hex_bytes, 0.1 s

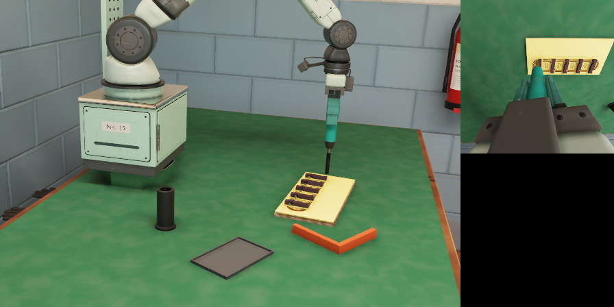R 286 365 1476, 0 100 0, -17 0 -98, 34. Camera 552, 1 31 95, 100 -4 0

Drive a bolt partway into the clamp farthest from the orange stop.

803806801800800800FF1
